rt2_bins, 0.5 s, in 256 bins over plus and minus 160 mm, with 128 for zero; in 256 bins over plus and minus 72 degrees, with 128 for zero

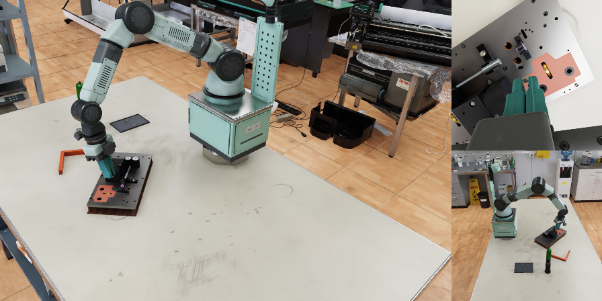R 498 -37 102, -12 20 -97, 90 44 -2, 6. Camera 1001 1020 933, -59 -60 -54, -74 68 5

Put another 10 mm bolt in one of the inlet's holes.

0 124 143 102 127 126 135 255
